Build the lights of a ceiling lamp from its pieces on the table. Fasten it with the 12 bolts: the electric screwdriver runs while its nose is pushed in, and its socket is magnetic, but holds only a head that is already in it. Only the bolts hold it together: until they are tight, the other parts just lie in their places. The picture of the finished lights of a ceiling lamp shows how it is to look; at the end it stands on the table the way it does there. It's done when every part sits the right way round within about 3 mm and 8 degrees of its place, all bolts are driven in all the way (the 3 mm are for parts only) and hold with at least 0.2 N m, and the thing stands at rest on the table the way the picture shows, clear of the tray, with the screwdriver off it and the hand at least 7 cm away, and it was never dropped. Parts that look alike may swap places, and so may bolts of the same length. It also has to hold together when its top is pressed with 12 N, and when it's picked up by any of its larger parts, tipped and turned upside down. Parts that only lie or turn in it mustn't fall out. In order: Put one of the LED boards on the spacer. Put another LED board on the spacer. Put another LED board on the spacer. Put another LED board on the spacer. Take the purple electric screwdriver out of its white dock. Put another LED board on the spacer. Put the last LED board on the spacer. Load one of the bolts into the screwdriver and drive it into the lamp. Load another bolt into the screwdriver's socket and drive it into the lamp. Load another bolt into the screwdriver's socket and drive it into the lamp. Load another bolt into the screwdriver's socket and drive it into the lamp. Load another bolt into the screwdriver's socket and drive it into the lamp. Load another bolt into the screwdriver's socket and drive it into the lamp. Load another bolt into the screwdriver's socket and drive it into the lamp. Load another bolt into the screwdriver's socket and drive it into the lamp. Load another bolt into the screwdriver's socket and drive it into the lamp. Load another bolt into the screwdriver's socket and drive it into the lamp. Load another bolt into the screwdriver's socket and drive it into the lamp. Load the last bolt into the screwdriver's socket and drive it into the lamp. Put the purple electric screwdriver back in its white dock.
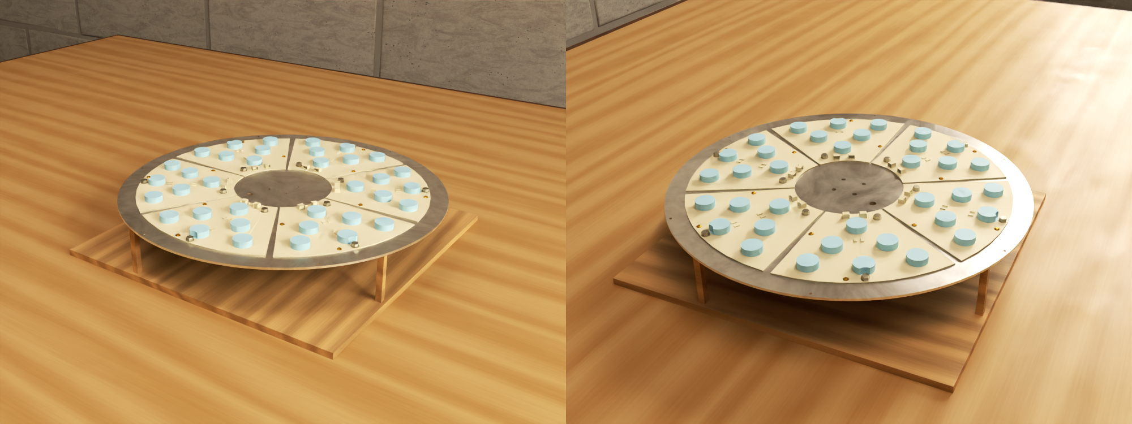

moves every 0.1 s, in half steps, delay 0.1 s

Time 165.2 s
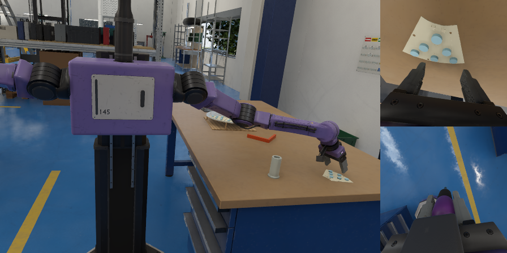C517 R379559382502596474400500495037e319528451 L672621538551582527453501588072e562569542

L487486453500504500500
L488498454
L491512469500504500500
L496518487
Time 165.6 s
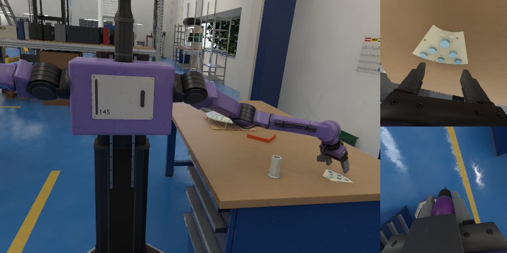C517 R379559382502596474400500495037e319528451 L670619533552582526454501589072e561569542

hold
hold
hold
hold
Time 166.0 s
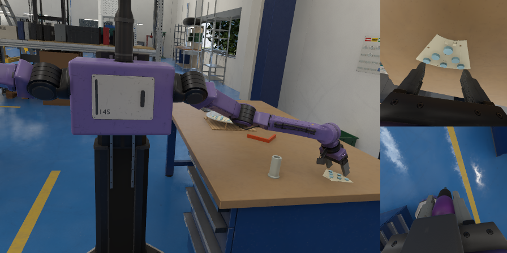C517 R380559382502596474400500495037e319528451 L670621531552582525455501589072e561569542

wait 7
L500502500
L500508500e500508496
L501514502
L501522502
L501524502
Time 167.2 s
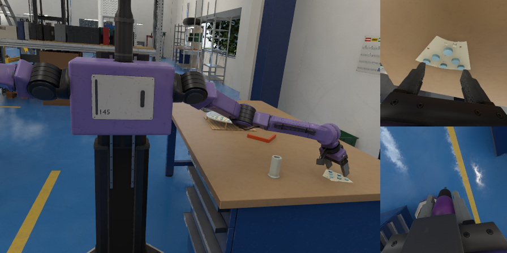C517 R379559382502596474400500495037e319528451 L670622531552582525455501589072e561570542

L501522502
L500518500
hold
L500506500
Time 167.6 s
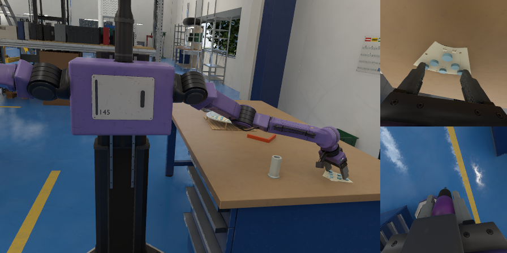C517 R379559382502596474400500495037e319528451 L670625531552582525455501589072e561571541

hold
hold
hold
L500500500500500500475
hold
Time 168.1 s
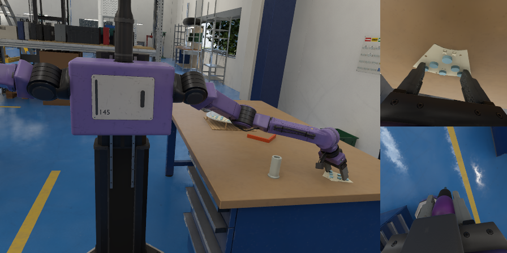C517 R379559382502596474400500495037e319528451 L670626531552582525455501589072e561571541

hold
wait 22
L501498502
L500486500
L500468500
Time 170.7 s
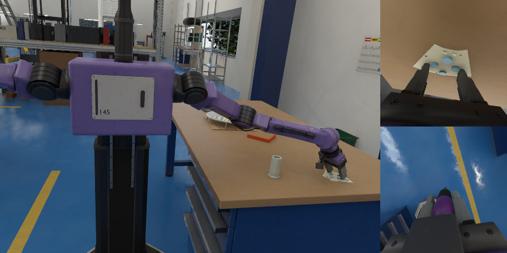C517 R379559382502596474400500495037e319528451 L670625531552582525455501589057e561571541

L501436497e501492506
L497406495
L481390476499504503500
L459394454498508505500e490502516
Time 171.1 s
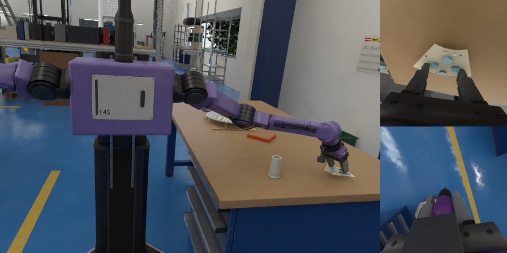C517 R380559382502596474400500495037e319528451 L670616530552582525455501589057e561570542

L432420422497512508500
L414450400496516509500
L404474385496518511500e479524508
L400490376497518513500
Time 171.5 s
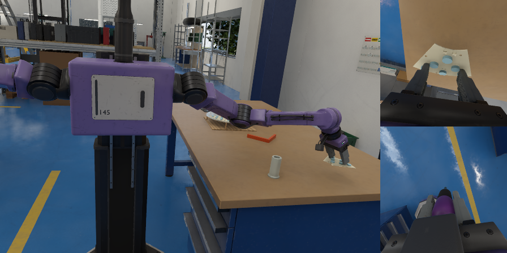C517 R379559382502597474400500495037e319528451 L661604519551584521461501592057e559571545

L400496371496520513500
L399500370496520513500e498512492
L399500370496520513500
L399500370497520513500
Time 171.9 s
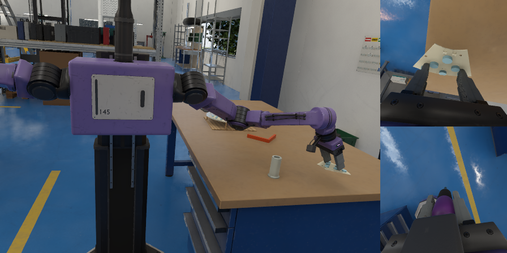C517 R379559382502597474400500495037e319528451 L646603500548587514470501595057e557573546

L399500370497520513500e517494480
L398502372497520513500
L396502373497522513500
L394500374498522514500e531474469
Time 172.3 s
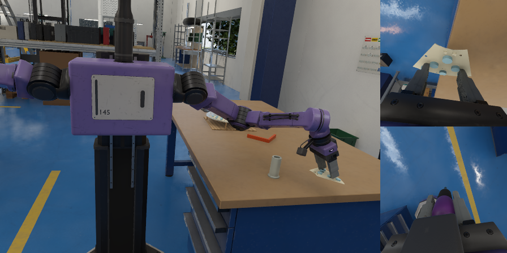C517 R379559382502596474400500495037e319528451 L629603479544590508481501598057e560572542

L392500375498522514500
L392500373498520514500
L392500370498520514500e549442446
L392500369498520514500
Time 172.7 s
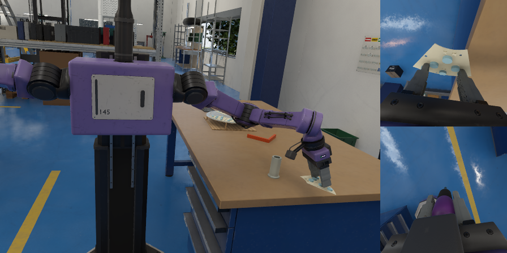C517 R379559382502596474400500495037e319528451 L616602462539592503491500600057e564568538

L392500370498520514500
L392500370498520514500
L391498376499522512500
L392498382499524512500
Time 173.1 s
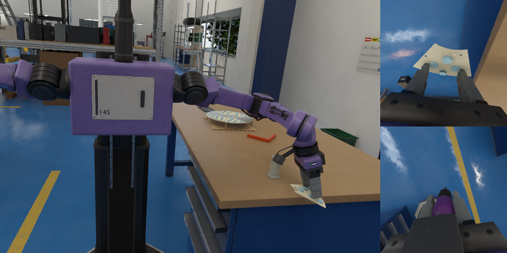C517 R380559382502596474400500495037e319528451 L598602440533595499503500600057e575548524

L390496387498526510500
L385500392500530509500
L376502396499534507500
L370504402500540504500e470418383
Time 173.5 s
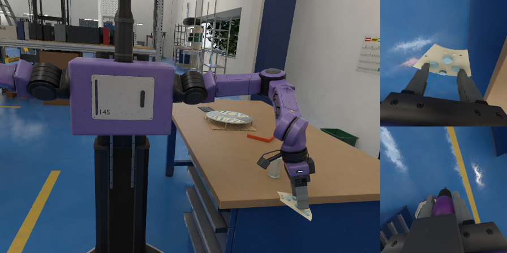C517 R379559382502596474400500495037e319528451 L583602425529596496515500599057e576529510

L362502408498544501500
L358500413497548499500
L355498421496554497500e461464405
L351498427496558496500
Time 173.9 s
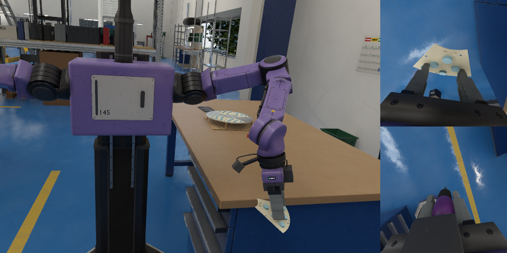C517 R379559381502596474400500495037e319528451 L563602411528596489536500593057e571517493

L350498432495560494500
L349498435492562493500e452482419
L347498436492562493500
L347498436490564494500e448494423
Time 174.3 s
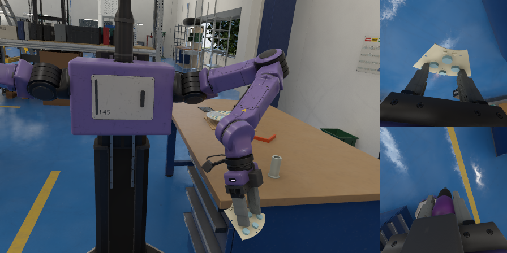C517 R379559382502597474400500495037e319528451 L539601399526594478565500576057e563511476

L345498437490564494500
L344500439488564495500e443502426
L342498440488564495500
L341498441487564497500e438510430
